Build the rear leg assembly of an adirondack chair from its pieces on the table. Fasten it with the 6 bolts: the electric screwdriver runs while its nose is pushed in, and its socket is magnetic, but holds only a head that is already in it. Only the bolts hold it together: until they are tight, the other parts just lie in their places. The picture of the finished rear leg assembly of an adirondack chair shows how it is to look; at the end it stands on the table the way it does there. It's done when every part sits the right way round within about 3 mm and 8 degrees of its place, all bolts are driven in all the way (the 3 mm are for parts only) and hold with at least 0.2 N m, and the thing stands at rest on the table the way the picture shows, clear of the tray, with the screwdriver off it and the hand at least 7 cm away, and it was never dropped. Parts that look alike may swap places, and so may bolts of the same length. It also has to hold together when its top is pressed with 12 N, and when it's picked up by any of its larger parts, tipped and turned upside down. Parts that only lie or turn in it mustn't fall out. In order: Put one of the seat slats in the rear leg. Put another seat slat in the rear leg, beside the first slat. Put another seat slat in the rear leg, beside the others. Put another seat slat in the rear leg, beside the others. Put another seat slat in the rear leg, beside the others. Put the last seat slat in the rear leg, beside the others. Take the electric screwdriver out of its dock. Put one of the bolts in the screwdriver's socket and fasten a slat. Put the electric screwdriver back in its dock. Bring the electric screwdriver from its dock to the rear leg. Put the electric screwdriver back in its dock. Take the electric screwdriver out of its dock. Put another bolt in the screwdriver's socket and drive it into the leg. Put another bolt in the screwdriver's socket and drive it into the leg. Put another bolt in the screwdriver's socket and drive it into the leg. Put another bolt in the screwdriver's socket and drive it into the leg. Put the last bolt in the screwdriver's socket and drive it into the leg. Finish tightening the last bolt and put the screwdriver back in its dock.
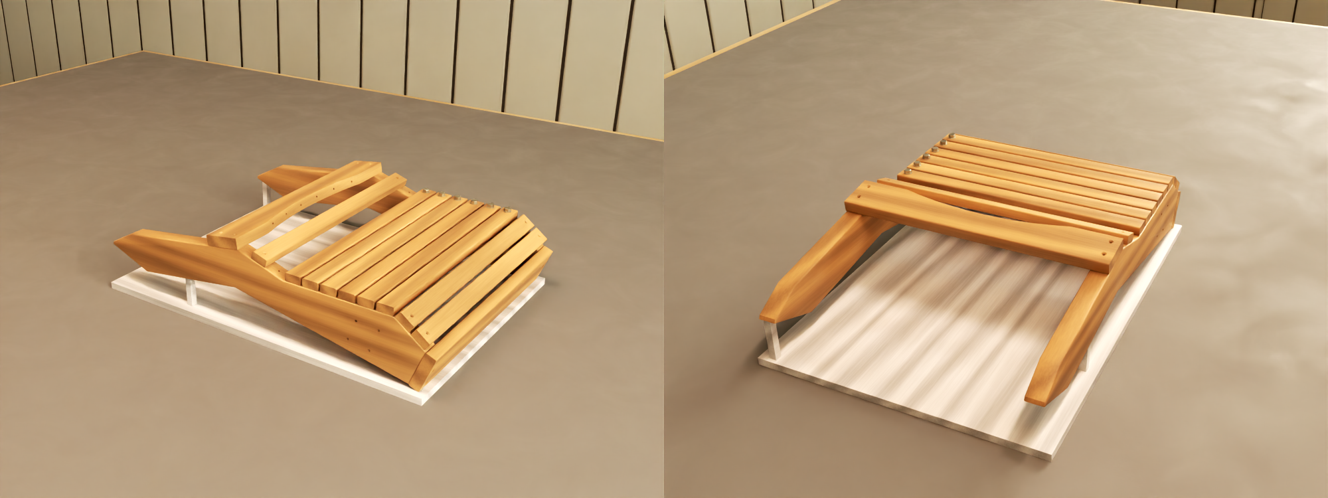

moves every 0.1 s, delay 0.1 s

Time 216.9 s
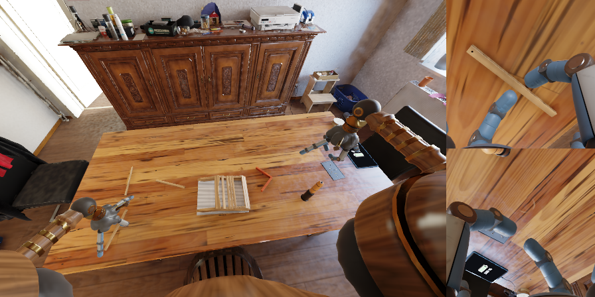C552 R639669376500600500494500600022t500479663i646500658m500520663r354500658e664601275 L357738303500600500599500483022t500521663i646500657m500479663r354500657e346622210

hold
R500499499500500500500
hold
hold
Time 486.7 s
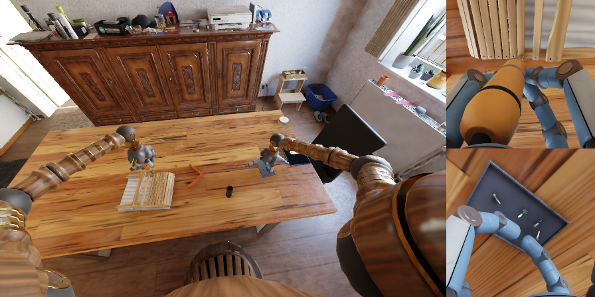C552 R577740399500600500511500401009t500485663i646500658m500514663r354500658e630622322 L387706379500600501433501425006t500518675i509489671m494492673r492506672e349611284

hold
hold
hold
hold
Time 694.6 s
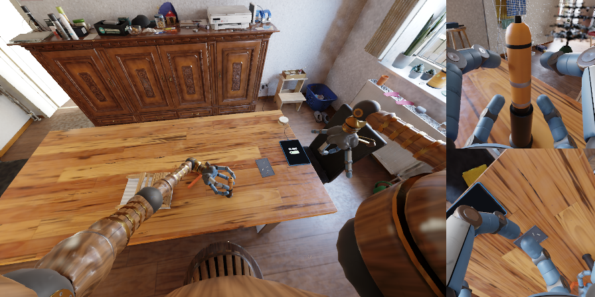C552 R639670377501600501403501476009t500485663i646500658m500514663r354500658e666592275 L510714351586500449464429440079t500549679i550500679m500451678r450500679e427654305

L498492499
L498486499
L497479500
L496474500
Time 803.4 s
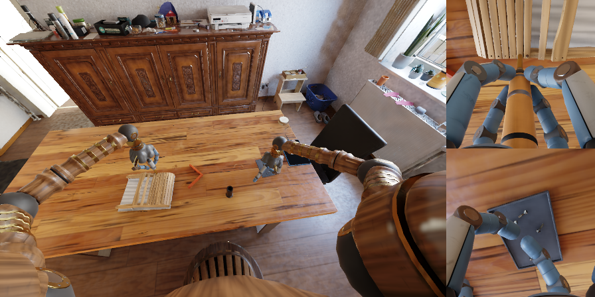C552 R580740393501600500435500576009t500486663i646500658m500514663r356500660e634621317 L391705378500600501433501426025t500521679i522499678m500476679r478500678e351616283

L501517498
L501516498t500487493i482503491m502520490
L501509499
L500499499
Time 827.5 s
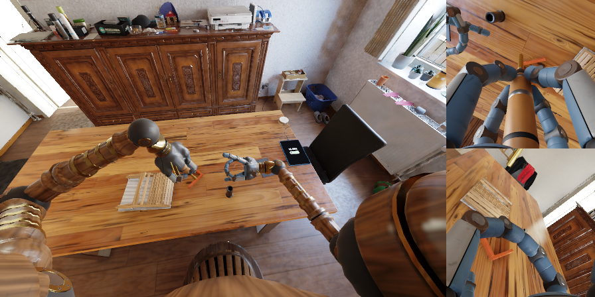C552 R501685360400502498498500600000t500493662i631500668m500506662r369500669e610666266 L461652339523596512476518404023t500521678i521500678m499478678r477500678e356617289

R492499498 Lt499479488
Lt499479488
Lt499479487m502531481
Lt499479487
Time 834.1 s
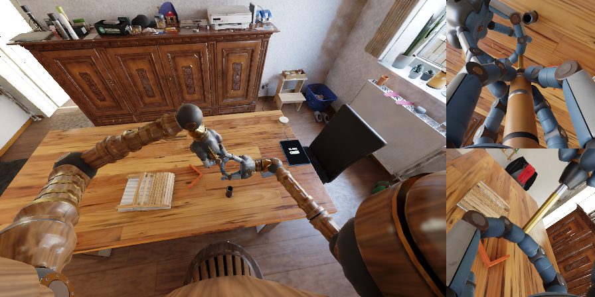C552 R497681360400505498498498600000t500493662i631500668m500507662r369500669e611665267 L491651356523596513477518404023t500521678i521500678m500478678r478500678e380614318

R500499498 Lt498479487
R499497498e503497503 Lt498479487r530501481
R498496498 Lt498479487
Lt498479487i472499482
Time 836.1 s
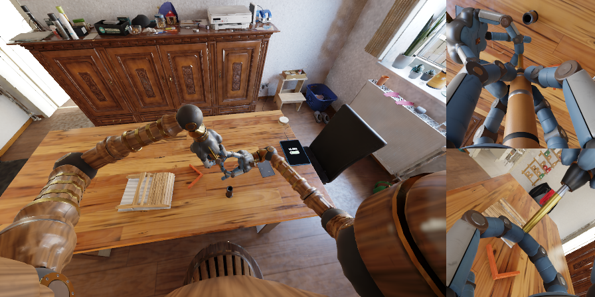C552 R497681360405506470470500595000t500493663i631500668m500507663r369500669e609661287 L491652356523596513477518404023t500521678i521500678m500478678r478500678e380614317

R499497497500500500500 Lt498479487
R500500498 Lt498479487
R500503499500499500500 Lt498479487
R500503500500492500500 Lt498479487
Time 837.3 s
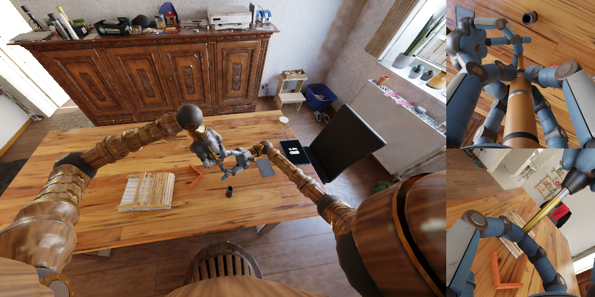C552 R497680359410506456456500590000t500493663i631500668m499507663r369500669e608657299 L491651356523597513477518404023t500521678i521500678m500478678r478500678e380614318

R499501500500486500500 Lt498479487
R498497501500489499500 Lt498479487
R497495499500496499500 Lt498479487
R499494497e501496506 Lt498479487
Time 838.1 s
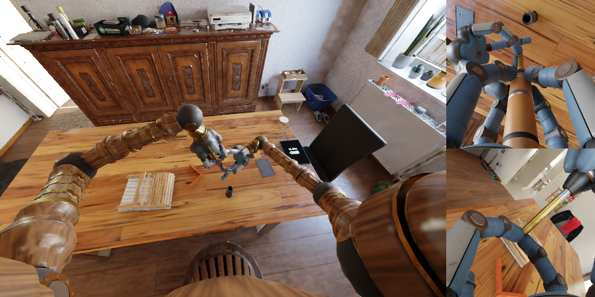C552 R497680359418506444443501582000t500493663i631500668m500507663r369500669e605652310 L491652356523596513477518404023t500521678i521500678m500478678r478500678e380614318

R499501500499486500500 Lt498479487
R498497500500489499500 Lt498479487
R497495499 Lt498479487
R499495497m500496497 Lt498479487
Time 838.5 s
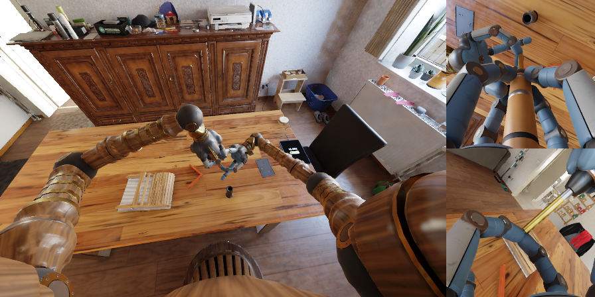C553 R497681359427506432432502573000t500493663i631500668m500507663r369500669e599648319 L491652356523596513477518404023t500521678i521500678m500478678r478500678e380614317

Lt498479487i472499483m502531480
R500500498 Lt498479487
R500503500500499500500 Lt498479487
R500503500499493500500 Lt498479487
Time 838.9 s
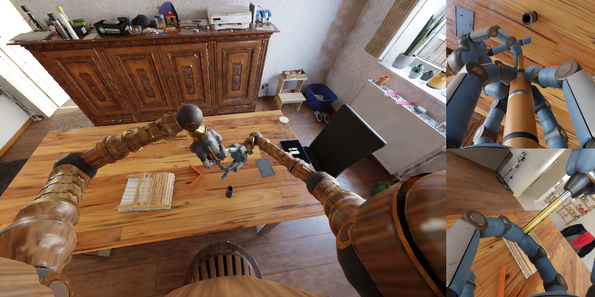C552 R497680359427506432432502573000t500493663i631500668m500507663r369500669e599648320 L491651356523597513477518404023t500521678i521500678m500478678r478500678e380614318

R499501500499486500500 Lt498479487
R497498499500489500500 Lt498479487
R497495498e491491514 Lt498479487
R499495497500499500500 Lt498479487
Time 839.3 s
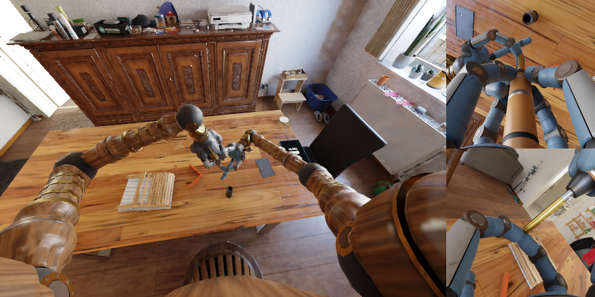C553 R497681359437505423423502563000t500493663i631500668m500507663r369500669e592644328 L491652356523596513477518404023t500521678i521500678m500478678r478500678e380614317

Lt498479487
R501500499 Lt498479487
R501503500 Lt498479487
R500506500500500501500 Lt498479487
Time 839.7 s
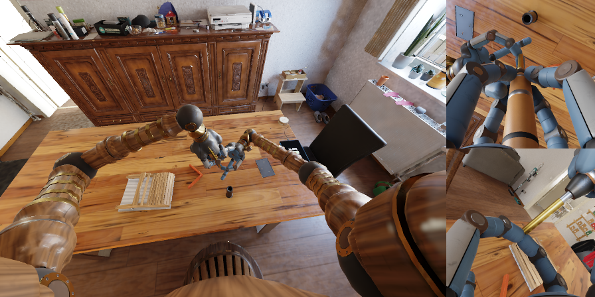C552 R497681359438505422422502562000t500493663i631500668m500507663r369500669e592643329 L491652356523596513477518404023t500521678i521500678m500478678r478500678e380614317

R500508499499500502500 Lt498479487
R500510498499500503500 Lt498479487
R500511498499500503500 Lt498479487r531501481
R499506498m500498499 Lt498479487m501531480
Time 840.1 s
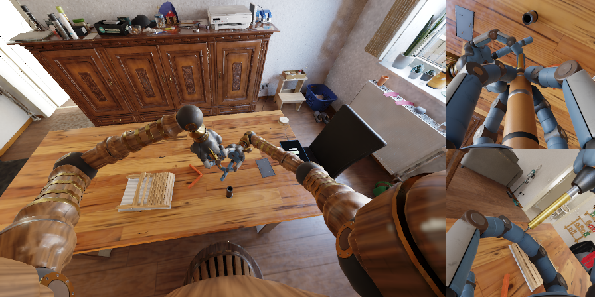C552 R498684359438502422422501562000t500493662i631500668m500506662r369500669e589644329 L491652356523596513477518404023t500521678i521500678m500478678r478500678e380614317

Lt498479487
R500499498 Lt498479487
Lt498479487
Lt498479487
Lt498479487
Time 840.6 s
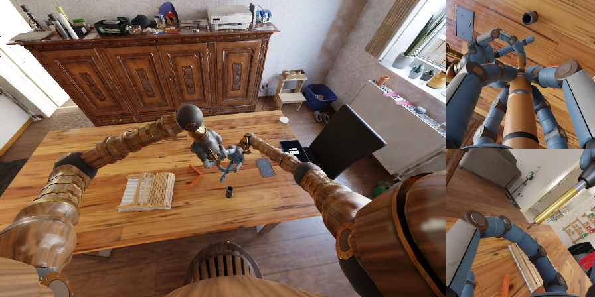C552 R498686359438501422422500562000t500493662i631500668m500506662r369500669e588644329 L491652356523596513477518404023t500521678i521500678m500478678r478500678e380614317

Lt498479487
Lt498479487
Lt498479487
Lt498479487
Lt498479487
Lt498479487
Lt498479487
Lt498479487
Lt498479488
Lt498479488
Lt498479487
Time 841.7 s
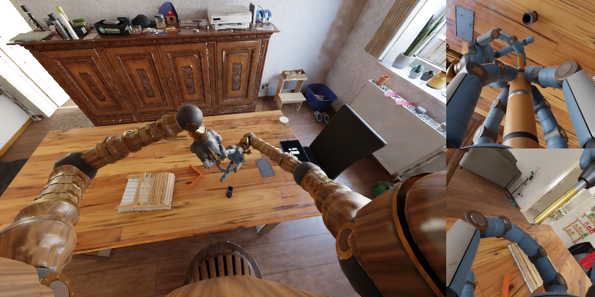C552 R498686359438501422422500562000t500493662i631500668m500506662r369500669e588644329 L491652356523596513477518404023t500521678i521500678m500478678r478500678e380614317

Lt498479487
Lt498479487
Lt498479487
Lt498479487
Lt498479487
Lt498479487r531502480
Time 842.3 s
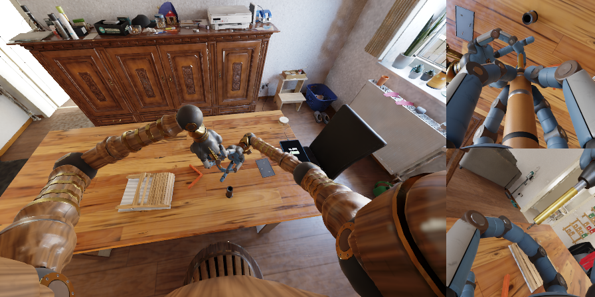C552 R498686359438501422422500562000t500493662i631500668m500506662r369500669e588644329 L491652356523596513477518404023t500521678i521500678m500478678r478500678e380614317

Lt498479487
Lt498479487m500531480
Lt498479487
Lt498479487
Lt498479487
Lt498479487
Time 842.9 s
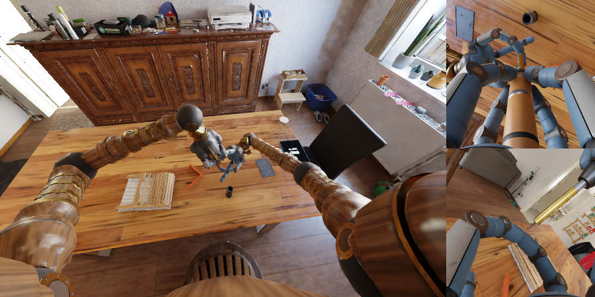C552 R498686359438501422422500562000t500493662i631500668m500506662r369500669e588644329 L491652356523596513477518404023t500521678i521500678m500478678r478500678e380614317

Lt498479487
Lt498479487
Lt498479487
Rr499500500 Lt498479487
Rt500498500i504500497m500502500r495500497 Lt498479487
Rt500492500i510500493m500508500r489500492 Lt498479487
Rt500489501i512500491m500511501r487500490 Lt498479487m501531480
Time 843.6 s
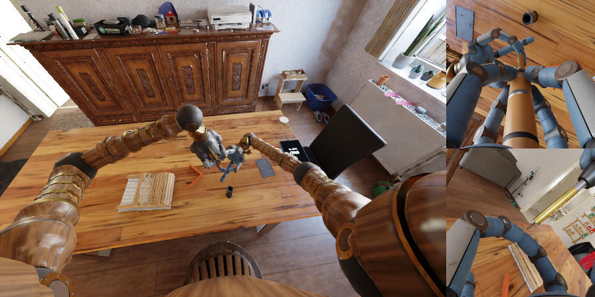C552 R498686359438501422422500562000t500492662i633500667m500507662r366500667e588644329 L491652356523596513477518404023t500521678i521500678m500478678r478500678e380614317

Rt500492500i510500493m500510501 Lt498479487
Rt500496500i506500495 Lt498479487
Lt498479487
Lt498479487
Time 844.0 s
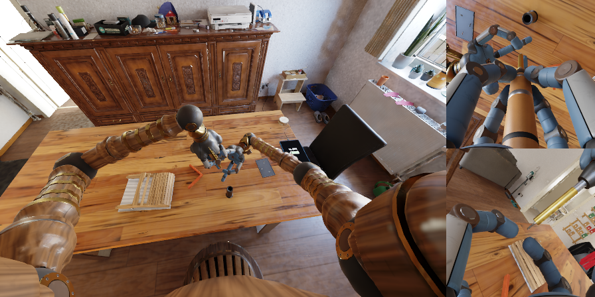C552 R498686359438501422422500562016t500482663i645500658m500518663r354500658e588644329 L491652356523596513477518404023t500521678i521500678m500478678r478500678e380614317

Lt498479487
Lt498479487
Lt498479487r531501481
Lt498479487
Lt498479487
Lt498479487r531501480
Lt498479487
Lt498479487
Lt498479487
Lt498479487
Lt498479487
Lt498479487
Lt498479487
Lt498479487
Lt498479487
Lt498479487
Lt498479487
Lt498479487
Lt498479487
Lt498479487
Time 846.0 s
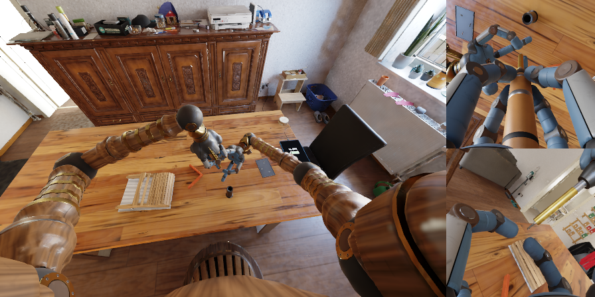C552 R498686359438501422422500562017t500482663i646500657m500518663r354500658e588644329 L491652356523596513477518404023t500521678i521500678m500478678r478500678e380614317

Lt498479487
Lt498479487
Lt498479487
Lt498479487
Lt498479487
Lt498479487
Lt498479487
Lt498479487
Lt498479487
Lt498479487
Lt498479487
Lt498479487
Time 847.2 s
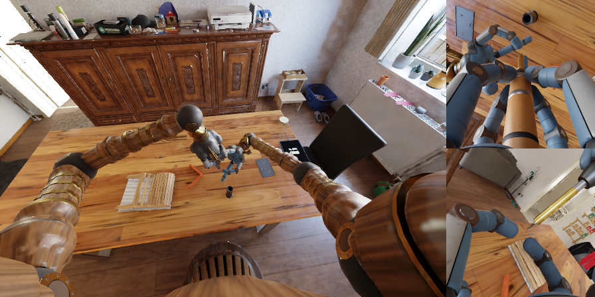C552 R498686359438501422422500562017t500482663i646500657m500518663r354500658e588644329 L491652356523596513477518404023t500521678i521500678m500478678r478500678e380614317

Lt498479487
Lt498479487
Lt498479487
Lt498479487
Lt498479487
Lt498479487
Lt498479487
Lt498479487
Lt498479487
Lt498479487
Lt498479487
Lt498479487
Lt498479487
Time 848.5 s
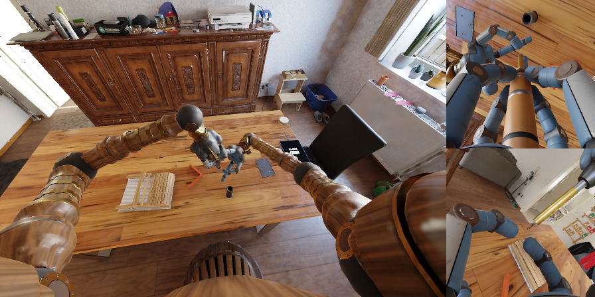C552 R498686359438501422422500562017t500482663i646500657m500518663r354500658e588644329 L491652356523596513477518404023t500521678i521500678m500478678r478500678e380614317

Lt498479487
Lt498479487
Lt498479487
Lt498479487
Lt498479487
Lt498479487
Lt498479487
Lt498479487
Lt498479487
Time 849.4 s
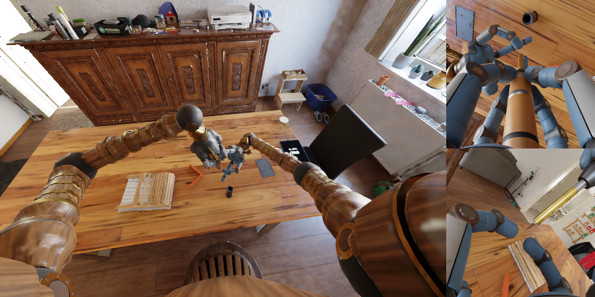C552 R498686359438501422422500562017t500482663i646500657m500518663r354500658e588644329 L491652356523596513477518404023t500521678i521500678m500478678r478500678e380614317

Lt498479487
Lt498479487
Lt498479487
Lt498479487
Lt498479487
Lt498479487
Lt498479487
R500499500 Lt498479487
R502499502 Lt498479487
R506499506500500499500 Lt498479487
R511500510501500498500 Lt498479487
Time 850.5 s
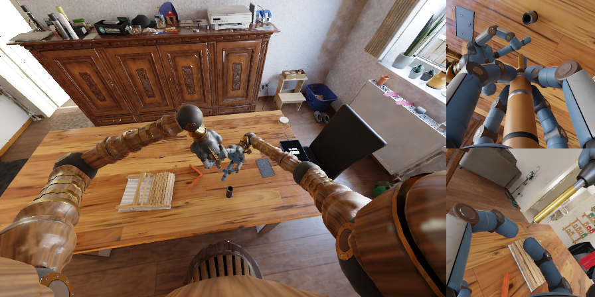C552 R498686360438501422422500562017t500482663i646500658m500518663r354500658e587644329 L491652356523596513477518404023t500521678i521500678m500478678r478500678e380614317

R518502513504500495500t500504500m500496500 Lt498479487
R526505515507500490500t500502499i499500501m500497498r501500501e514483511 Lt498479487
R533509515511501484500t500504498i493500506m500494496r504500503 L499498499t498479487
R539512515516502478500t500505497m500492495r509500507 L498499499t498479487
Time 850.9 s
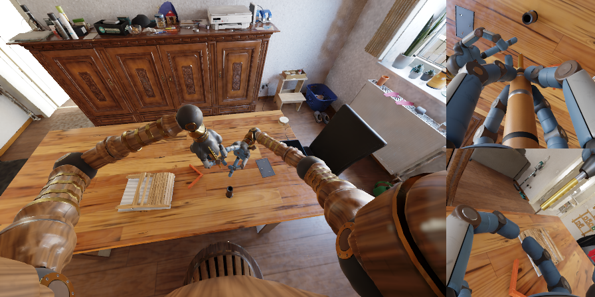C552 R508688367438514423422505563012t500485662i645500658m500516662r355500658e591639333 L491652356523596513477518404023t500521678i521500678m500478678r478500678e380614317

R544515515520503474500i492500506e543472501 L492502500500501501500t498479487
R547517515521504472500i492500506r508500506 L483506501500503502500t498479487
R547518515522505471500t500497503i507500494m500505505r492500494 L472511504500504502500t498479487
R546519514523506471500e541472493 L461516506500505503500t498479487e476500481
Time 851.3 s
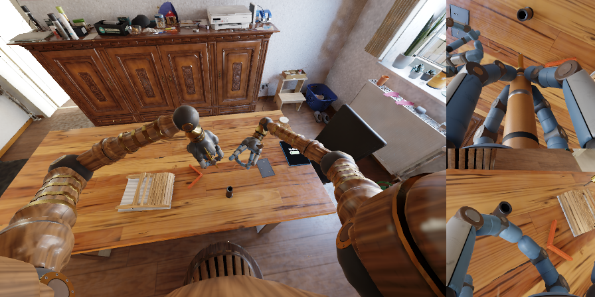C552 R527698375449558437430514570000t500489660i636500666m500509658r364500665e609629331 L485655356522597512474517405023t500521678i521500678m500478678r478500678e377614315

R545518514523507472500m500505504 L453519508500506504500t498479487
R545519513524507473500 L450520509499507504500t498479487m500531480
R545519513524508475500e528478488 L449520509499508505500t498479487e475494477
R543520512523509477500 L449520509500507505500t498479487
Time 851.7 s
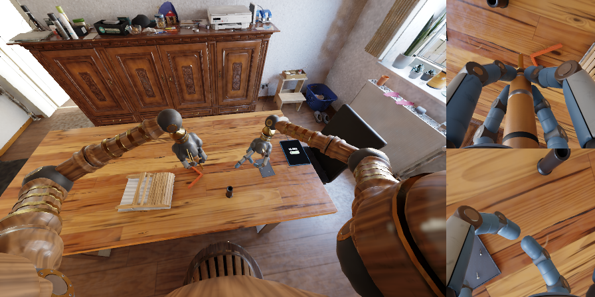C552 R549708383476592468444513582009t500486663i645500658m500514663r355500659e628618326 L465663361518598509464515408023t500521678i521500678m500478678r478500678e366615304

R540521511520508481500 L451520509500507505500t498479487
R535524509516507486500 L452521510499507505500t498479487e483493484
R532527508511507490500e504505492 L452521511499507505500t498479487
R529530508506506495500 L451521511499507505500t498479487
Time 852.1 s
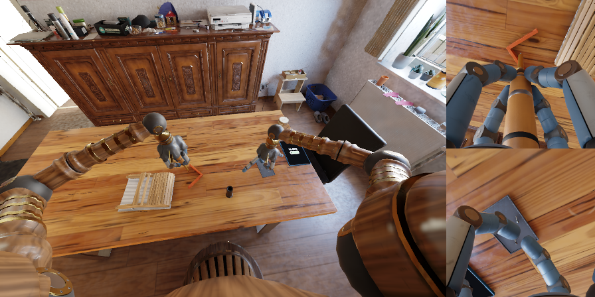C552 R569720390499600498459501591009t500486663i646500658m500514663r355500659e637614320 L441675366511599506451511413023t500521678i521500678m500478678r478500678e355611293

R527530508502506498500 L452522511499507504500t498479487
R526531508501506499500 L453522510499507504500t498479487e490495490
R524529508501505500500e493512500 L455521509500507504500t498479487
R520525506500504500500 L458520508500506504500t498479487
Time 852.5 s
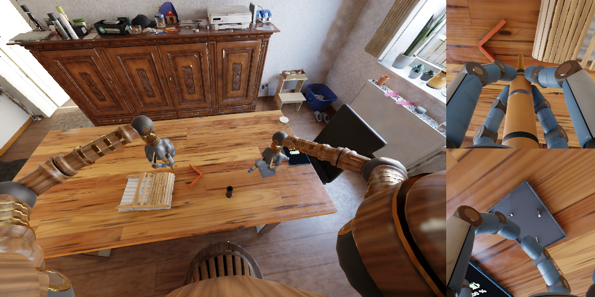C552 R581734394501600500466500594009t500486663i646500658m500514663r355500659e636619317 L420685371506600503441506419023t500521678i521500678m500478678r478500678e350609287

R516518504500503500500 L463519507499505504500t498479487
R511513502501502500500 L469518507499504503500t498479487
R507507501501501499500 L475516506500504502500t498479487
R504502500 L479513504500503502500t498479487r531500480e500498501
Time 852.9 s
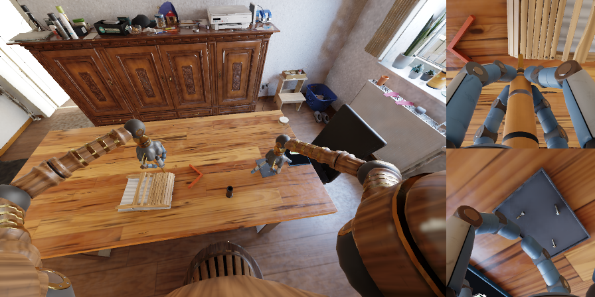C552 R586740396501600500470500595009t500486663i646500658m500514663r355500659e634622316 L406693374503600501436503423023t500521678i521500678m500478678r478500678e349609285

L484510502500502502500t498479487
L489506501t498479487
L494502500500501501500t498479487
Lt498479487
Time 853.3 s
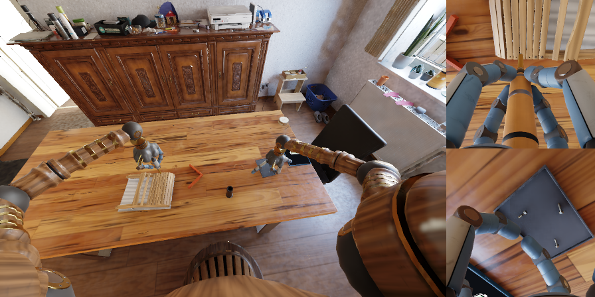C552 R586741396501600500470501595009t500486663i646500658m500514663r355500659e634622316 L400698375501600501434501425023t500521678i521500678m500478678r478500678e349609285

Lt498479487
Lt498479487
L500499499t498479487
Lt498479487
Lt498479487
